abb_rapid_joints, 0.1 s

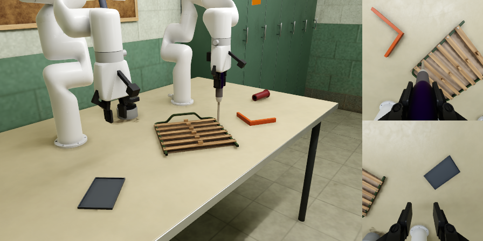R joints -20 -19 15 137 6 62 -8, 429 -351 220, 0 0 -100, 0 -100 0, 40. L joints 82 -23 -54 134 -21 63 51, 419 178 206, -1 1 -100, 17 -99 -1, 36. Camera 1127 -812 512, -64 68 -37, 73 68 -2
T_ROB_R: MoveAbsJ [-19.5,-19.3,15.0,137.1,5.6,61.7,-8.2], vmax, fine, tool0;
T_ROB_R: g_MoveTo 40.0;
T_ROB_L: MoveAbsJ [82.3,-23.4,-54.2,133.5,-21.3,63.3,50.7], vmax, fine, tool0;
T_ROB_L: g_MoveTo 35.8;

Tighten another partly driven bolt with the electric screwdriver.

T_ROB_R: MoveAbsJ [-19.5,-19.4,15.0,137.2,5.6,61.7,-8.2], vmax, fine, tool0;
T_ROB_L: MoveAbsJ [83.4,-23.7,-55.3,133.9,-22.1,62.8,51.2], vmax, fine, tool0;
T_ROB_L: g_MoveTo 0.0;
